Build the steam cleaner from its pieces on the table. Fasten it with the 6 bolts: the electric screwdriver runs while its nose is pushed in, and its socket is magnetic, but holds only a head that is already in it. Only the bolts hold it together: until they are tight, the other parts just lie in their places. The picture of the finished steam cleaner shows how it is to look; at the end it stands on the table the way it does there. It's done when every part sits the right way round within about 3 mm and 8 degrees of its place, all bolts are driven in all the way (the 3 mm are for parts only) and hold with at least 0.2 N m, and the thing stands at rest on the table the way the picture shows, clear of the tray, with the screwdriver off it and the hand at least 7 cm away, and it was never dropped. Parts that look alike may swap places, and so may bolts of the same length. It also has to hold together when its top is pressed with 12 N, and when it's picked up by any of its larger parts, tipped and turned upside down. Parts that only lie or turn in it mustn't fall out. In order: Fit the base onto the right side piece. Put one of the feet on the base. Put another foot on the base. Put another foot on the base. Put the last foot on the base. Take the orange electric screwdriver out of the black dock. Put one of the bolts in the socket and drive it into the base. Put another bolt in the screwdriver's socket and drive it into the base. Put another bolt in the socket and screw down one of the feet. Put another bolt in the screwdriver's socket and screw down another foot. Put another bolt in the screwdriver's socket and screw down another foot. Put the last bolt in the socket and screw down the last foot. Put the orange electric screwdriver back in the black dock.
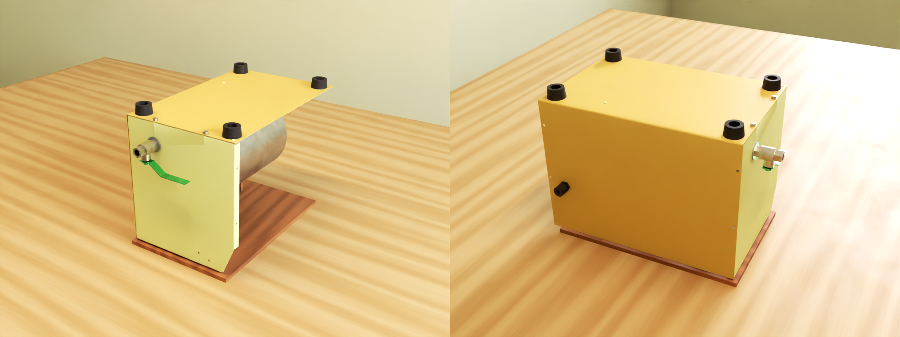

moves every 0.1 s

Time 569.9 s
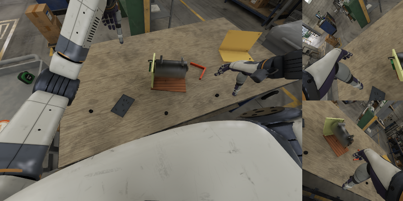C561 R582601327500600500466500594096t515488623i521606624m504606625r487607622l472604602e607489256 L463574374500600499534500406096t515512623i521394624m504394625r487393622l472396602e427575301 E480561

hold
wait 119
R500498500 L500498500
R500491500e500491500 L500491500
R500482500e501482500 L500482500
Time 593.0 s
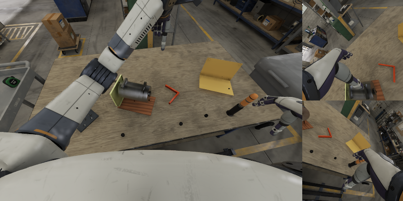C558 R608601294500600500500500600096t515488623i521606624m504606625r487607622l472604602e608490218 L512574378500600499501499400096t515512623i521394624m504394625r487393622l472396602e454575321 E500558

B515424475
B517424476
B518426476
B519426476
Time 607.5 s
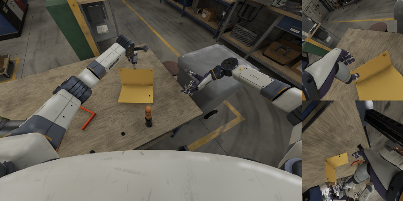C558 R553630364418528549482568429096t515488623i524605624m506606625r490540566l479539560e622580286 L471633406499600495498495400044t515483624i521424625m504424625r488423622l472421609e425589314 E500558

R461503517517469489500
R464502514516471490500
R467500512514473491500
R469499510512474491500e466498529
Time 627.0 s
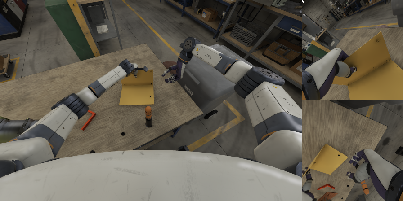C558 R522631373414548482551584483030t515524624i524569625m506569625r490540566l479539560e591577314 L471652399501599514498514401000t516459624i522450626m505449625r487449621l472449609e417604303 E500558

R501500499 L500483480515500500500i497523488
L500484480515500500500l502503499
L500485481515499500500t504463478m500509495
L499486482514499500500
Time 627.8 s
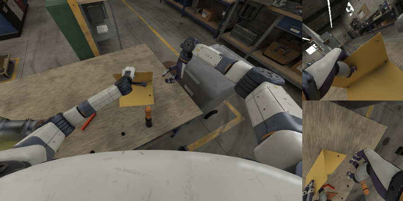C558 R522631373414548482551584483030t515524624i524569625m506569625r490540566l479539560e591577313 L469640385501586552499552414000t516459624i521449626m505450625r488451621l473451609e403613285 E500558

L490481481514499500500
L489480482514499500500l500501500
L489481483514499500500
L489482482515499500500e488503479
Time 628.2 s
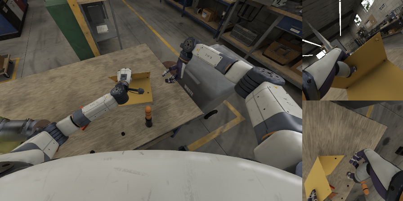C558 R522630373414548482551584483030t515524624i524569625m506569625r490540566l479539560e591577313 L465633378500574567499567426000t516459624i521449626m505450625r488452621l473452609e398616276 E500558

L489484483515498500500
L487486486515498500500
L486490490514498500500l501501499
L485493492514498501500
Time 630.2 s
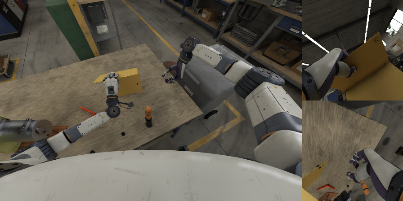C558 R522631373414548482551584483030t515524624i524569625m506569625r490540566l479539560e591577313 L447625371493525597502597475000t516459624i521449626m504451625r488451621l474451608e393618262 E500558

hold
hold
L500498499
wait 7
Lt502463478
Lr499500500
hold
hold
Lr501501500
hold
hold
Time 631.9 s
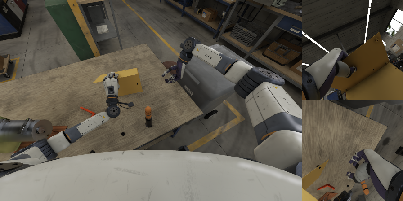C558 R522631373414548482551584483030t515524624i524569625m506569625r490540566l479539560e591577313 L447625371493525597502597475000t516459624i521449626m504451625r488451621l474451608e393618262 E500558

hold
Lt502463479
Lm501506497
hold
hold
hold
Ll501502499
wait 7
Ll502502499
hold
hold
hold
Ll501502499
hold
hold
hold
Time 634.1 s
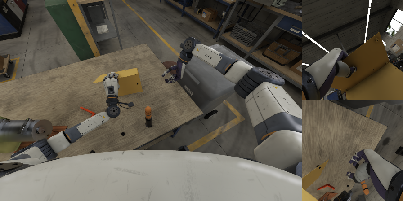C558 R522631373414548482551584483030t515524624i524569625m506569625r490540566l479539560e591577313 L447625371493525597502597475000t516459624i521449626m505450625r488451621l474451608e393618262 E500558

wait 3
L501498498502500501500
L502498495501502502500
L503499491501504504500
L503499488501506505500
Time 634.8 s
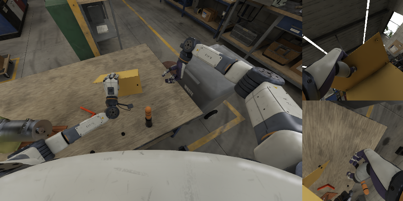C558 R522631373414548482551584483030t515524624i524569625m506569625r490540566l479539560e591577313 L448625369495525597497597475000t516459624i521449626m505450625r488451621l474451608e391617261 E500558

R500499499 L502500485501507506500
L500503483501506505500
L498505481502504503500
L497505484
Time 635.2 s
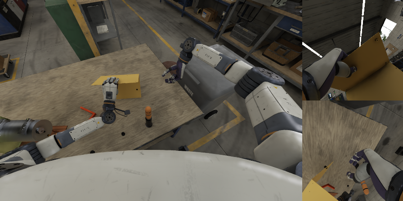C558 R522631373414548482551584483030t515524624i524569625m506569625r490540566l479539560e591577313 L448627362501524597490597476000t516459624i521449626m505451625r488451621l474451608e386614258 E500558

L497503488
hold
L499499498
Lm499506497
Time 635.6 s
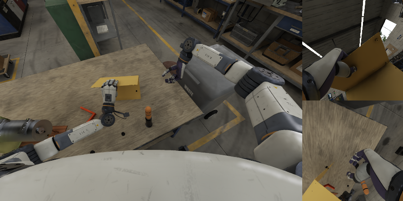C558 R522631373414548482551584483030t515524624i524569625m506569625r490540566l479539560e591577313 L447628360501524597490597477000t516459624i521449626m505451625r488451621l474451608e385614256 E500558

hold
hold
hold
L500499499m501505497
L500501499
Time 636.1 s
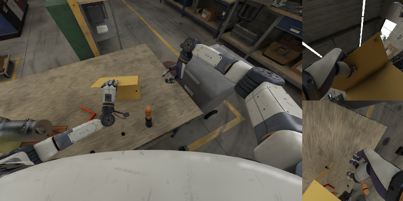C558 R522631373414548482551584483030t515524624i524569625m506569625r490540566l479539560e591577313 L447628360501524597490597477000t516459624i521449626m503451625r488451621l474451608e385613256 E500558

L501502499
L501501499
L500500500
L500501500
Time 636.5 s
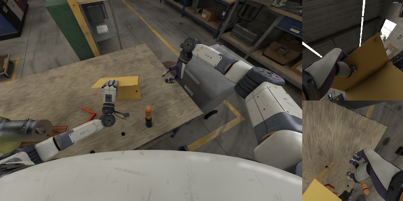C558 R522631373414548482551584483030t515524624i524569625m506569625r490540566l479539560e591577313 L447629360501524597490597477000t516459624i521449626m504450625r488451621l474451608e386614256 E500558

hold
L501501499
hold
L500499499t502464479
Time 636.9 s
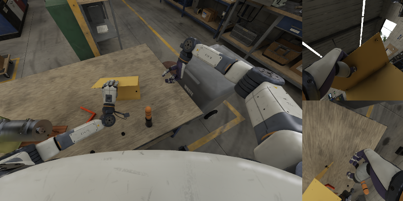C558 R522631373414548482551584483030t515524624i524569625m506569625r490540566l479539560e591577314 L447630361501523597490597477000t516459624i521449626m504450625r488451621l474451608e386614256 E500558

L500498499501500500500
hold
hold
hold
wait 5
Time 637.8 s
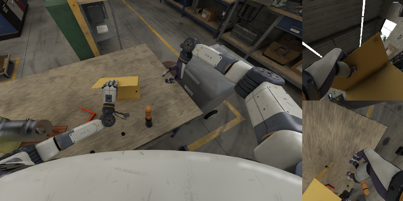C558 R522631373414548482551584483030t515524624i524569625m506569625r490540566l479539560e591577313 L447629360501523597490597477000t516459624i521449626m504450625r488451621l474451608e386614256 E500558

hold
hold
hold
hold
hold
hold
Ll501503499
hold
hold
hold
hold
hold
hold
Lm501505498
Lr499500500
hold
hold
Lr501505498
hold
hold
hold
hold
Ll502503498
hold
hold
hold
Ll501502499
hold
hold
hold
hold
Lr501504498
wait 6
R495500499 L501500498
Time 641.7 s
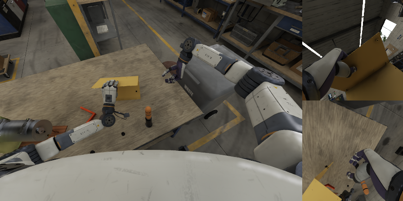C558 R522631373414548482551584483030t515524624i524569625m506569625r490540566l479539560e591577313 L447629360501523597490597477000t516459624i521449626m505451625r487452621l474452608e386614256 E500558

R487501499 L501501496
R479503498 L501501492t502464480
R475504498 L501502490502500500500
R474505498 L501502488l502503499
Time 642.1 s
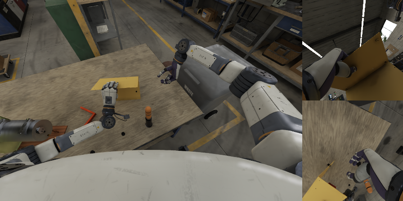C558 R514632372414548482551584483030t515524624i524569625m506569625r490540566l479539560e587578315 L448630358501522598490597479000t516459624i521449626m505450625r487452621l474452608e386614255 E500558

R473504499 L501502488
R473504498 L501503488501500500500
R472503497 L501504488
R473504497 L501503488501500499500
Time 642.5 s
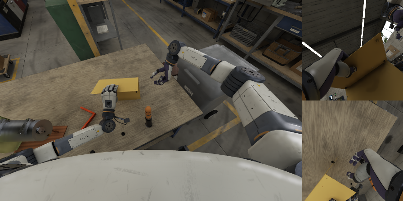C558 R503633372414548482551584483030t515524624i524569625m506569625r490540566l479539560e580579317 L448631353500520598489597480000t516459624i521449626m505450625r487452621l474452608e385614253 E500558

R474505498 L500503489501500499500
R476505499500499500500 L500502491m500506497l501502499
R476504499 L501502492501500500500
R479502499 L501502494
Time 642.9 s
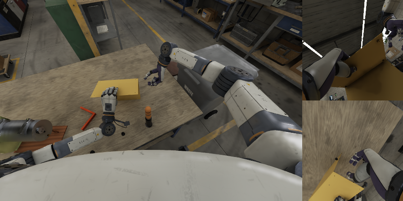C558 R494635371414548481551584483030t515524624i524569625m506569625r490540566l479539560e572580319 L448631349501519598490598481000t516459624i521449626m505450625r487452621l474453608e384614251 E500558

R484501498 L501501495
R491501499
hold
L500500500
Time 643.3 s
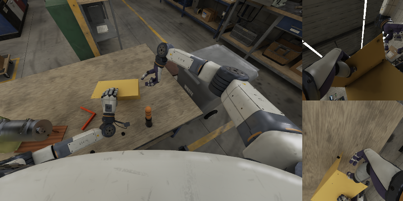C558 R490636370415548481551584483030t515524624i524569625m506569625r490540566l479539560e569581319 L448632348501519598490598481000t516459624i521449626m505450625r487452621l474453608e385614250 E500558

hold
Ll500501500
hold
Lr501505498
Ll501502499
hold
hold
hold
hold
hold
hold
hold
hold
hold
Lr501505497
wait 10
Lt501465480
hold
hold
hold
hold
hold
hold
hold
hold
hold
Lm500506496
hold
hold
Lm500506497
hold
Li497524487l501501500
hold
hold
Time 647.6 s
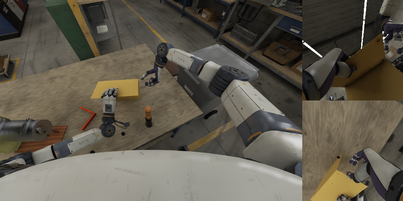C558 R490636370415548481551584483030t515524624i524569625m506569625r490540566l479539560e569581319 L448632348501519598490598481000t516459624i522449626m503450625r487452621l474453608e384614250 E500558

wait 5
Ll500501499
hold
R496500500
R486500499
R477500497501500500500
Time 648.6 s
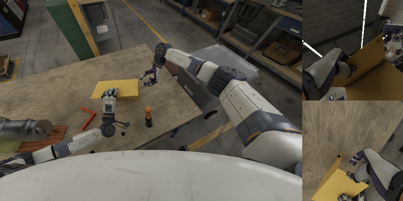C558 R486636370414548481551584483030t515524624i524569625m506569625r490540566l479539560e567581320 L448632348501519598490598481000t515459624i522449626m503450625r487452621l473453608e384614250 E500558

R473500497
R474500497
R479500499
R485500499
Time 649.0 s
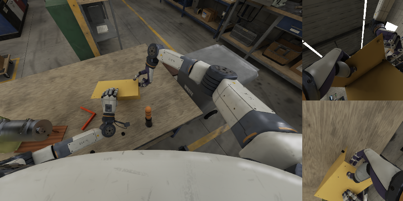C558 R477636369415548481551584484030t515524624i524569625m506569625r490540566l479539560e560581320 L448632348501519598490598481000t516459624i522449626m503450625r487452621l473453608e385614250 E500558

hold
hold
Rt500502500i500498500m500498500
Rt500505500i500496500m500496500
Ri500495500m500496500
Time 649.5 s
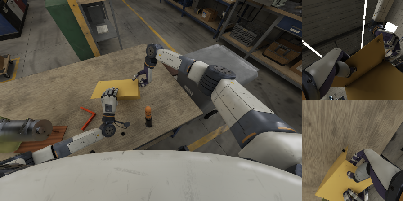C558 R476636369415548481551584484026t515526624i524567625m506567625r490540566l479539560e558580321 L448632348501519598490598481000t516459624i522449626m503450625r487452621l473453608e384614250 E500558

R499500500t500504500i500495500m500496500
Rt500504500i500495500m500496500
Ri500495500m500496500
Rt500504500i500495500m500496500
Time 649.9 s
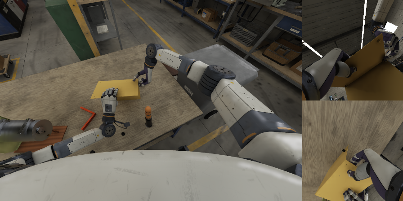C558 R476636369414548481551584484015t515531624i524561625m506562625r490540566l479539560e558580321 L448632348501519598490598481000t516459624i522449626m503450625r487452621l473453608e384614250 E500558

Rt500504500i500495500m500496500
Rt500504500i500495500m500496500
Rt500504500i500495500m500495500
Rt500504500i500495500m500495500
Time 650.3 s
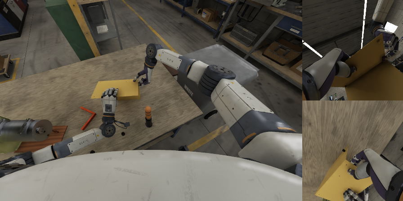C558 R476636369415548481551584484004t515537624i524555626m506556625r490540566l479539560e558580321 L448632348501519598490598481000t516459624i522449626m503450625r487452621l473453608e384614250 E500558

Rt500504500i500499500m500495500
Rt500504500m500495500 Lt501465481
Ri499498499m500499500
Rt501516493i497488496m499492495r500500498l500500498
Rt504530484i495481492m498485490r500500497l501500497
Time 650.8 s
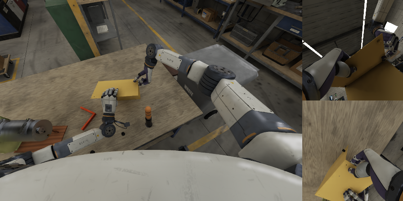C558 R476636369414548481551584484000t515540624i524554626m506553626r490540566l479539559e558580320 L448632348501519598490598481000t515459624i522449626m503450625r487452621l473453608e384614250 E500558

Rt505537478i494478489m498480487r500500497
Rt505536479i493480490m497482488r500500497l501501497
Rm496482489r500500497
Rr500500497l500500498 Li497524487
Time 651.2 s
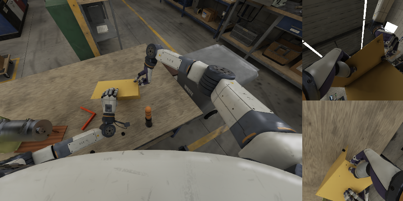C558 R475636369414548481551585483000t516542623i525552625m507552625r490540562l479540556e558581320 L448632348501519598490598481000t515459624i522449626m503450625r487453621l474454608e384614250 E500558

Rm497481488r500500497l500500498 Lt501465480
Rl500500498
Rr500501497l500501498 Li497525487
Rl500501498
hold
Rr499501499l500501499
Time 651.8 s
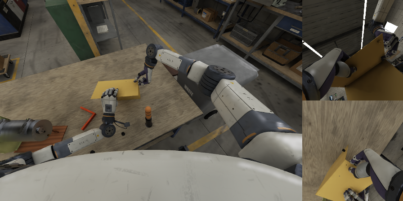C558 R475636369414548481551585483000t515542623i525551625m507552625r490541557l478542551e558581320 L448632348501519598490598481000t515459624i521449626m503450625r487453621l474454608e384614250 E500558

Rl500501499
Rr500501499
Rr500502499
hold
hold
hold
hold
Rt506535479
hold
Li497525486
hold
Rm497481487
hold
hold
hold
hold
hold
Ll499500500
hold
hold
Ll500501500
hold
Ll501501500
Rm497480487
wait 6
L500501501499500500500t500476489i498517492m501504498r501503499
Lt500494498i500504499m500501500r500501500
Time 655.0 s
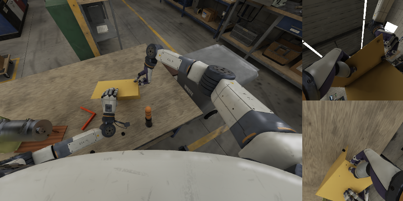C558 R475636369414548481551585483000t516542623i525552625m507552625r490543556l478542551e558581320 L448632348500519598490598481000t515459624i521449626m503450625r487452621l473454608e384614250 E500558

Lt500502500i500499500m500498500r500499500l500499500
Rm497480486 Lt500503500i500497500m500496500r500496500l499496501
Rt506535480 Lt499506500i499492500m500491500r499491500l499493500
Lt499519500i501477498m500481500r499480500l499479501
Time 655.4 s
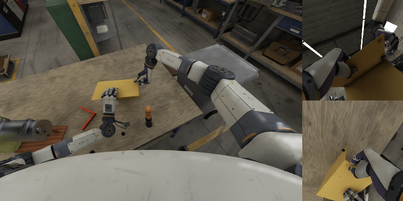C558 R476636369414548481551585483000t515542623i525551625m507552625r490543556l478542551e558581320 L448632348500520598490597480003t516464624i521447626m503446625r487448621l473450609e384614250 E500558

Ri494481491 Lt499527499i499478498m500479500r500478501l499474501
Lt500517500i500482499r501485500l499481501
Rm497479486 L500500499t500505500i499493501m501492501r501490500l500489500
Rm497478485 Lm501497500l501494499
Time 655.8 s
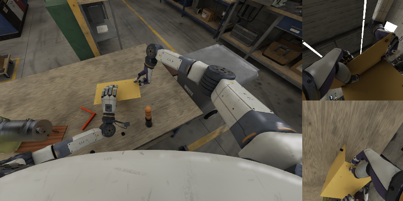C558 R476636369414548481551585484000t514542623i522551625m507553625r490543556l478542551e558581320 L448632348501520598490598480046t515486624i521424625m503426625r487428622l472426610e384614250 E500558

L500500497t500497500
L500498488
Rt509534480i496482491 L500496477
L500494468
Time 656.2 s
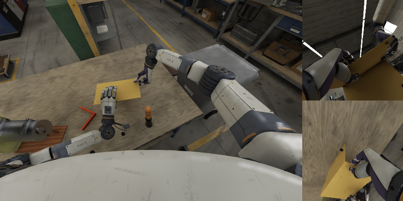C558 R476636369414548481551585484000t514542623i523551625m507553625r490543556l478542551e558581320 L448631344501520598490597480044t515483624i521424626m504424625r487424621l473421609e383613247 E500558

L500493464
Ri495483492 L500493464
Ri495484492m497477484 L500493467
L500493473
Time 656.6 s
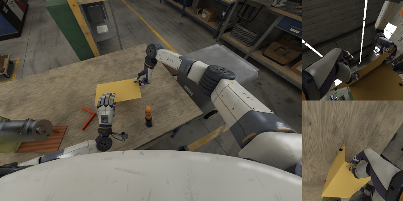C558 R476636369414548481551585484000t514542623i523551625m507553625r490543556l478542551e558581320 L448629330501520598490597480044t515483624i521424626m504424625r487423621l473421609e379610241 E500558

Ri496483492 L500495481
Rt510534480 L500498490
hold
hold
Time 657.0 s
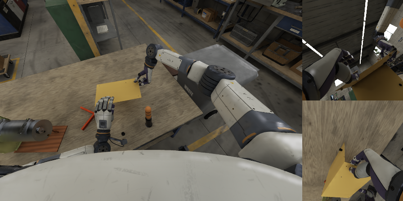C558 R476636369414548481551585484000t514542623i524550625m506553625r490543556l478542551e558581320 L448627325501520598490597480044t515483624i521424626m504424625r487423621l473421609e378608238 E500558

Ri495484492
hold
hold
Lt500502500i501498500m500499500
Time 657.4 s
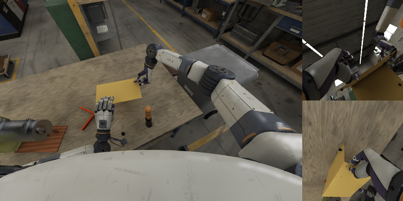C558 R476636369414548481551585484000t514542623i525549625m507553625r490543556l478542551e558581320 L448627325501520598490598480044t515483624i521424626m504424625r487423621l473421609e378608238 E500558

Ri494485493m498476483 Lt500509501i501489501m500493501r501508498l500503500
Lt500519501i502481501m501483502r501524485l503521495
Rt510535480 Lt500525499i502479500m502476501r502536461l506536479
Rm498476483 Lt500520498i502482498m502478499r502526453l505535458
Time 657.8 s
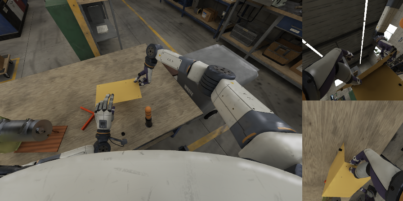C558 R476636369414548481551585484000t514542623i525550625m506553625r490543556l478542551e558581320 L448627325501520598490598480088t515505625i523402626m505403627r489457593l476452595e378608238 E500558

Lr502510464l504517461
Lt500504499r501500483l500503474
Rt511534480i494484492
Lr500500498
